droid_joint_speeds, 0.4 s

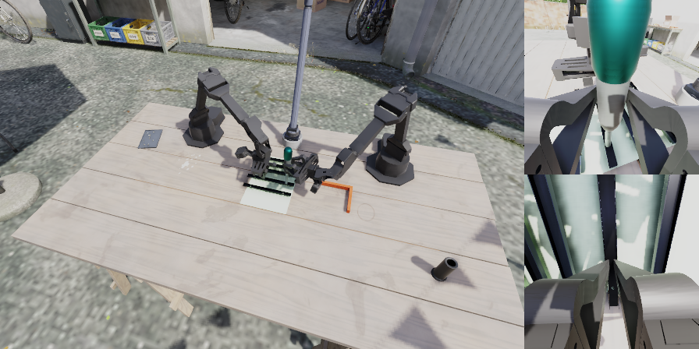R joints 60 28 88 0 65 151, 289 -67 792, 0 0 -100, 100 0 0, 5. L joints 40 19 112 93 64 50, 290 38 899, -30 -92 -26, -95 31 0, 29. Camera 1066 196 1683, -64 -22 -73, -29 96 -3

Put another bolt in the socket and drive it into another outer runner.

[0.00, 0.00, 0.00, 0.00, 0.00, 0.00, 0.92, 0.01, -0.05, 0.05, 0.06, -0.07, 0.00, 0.71]
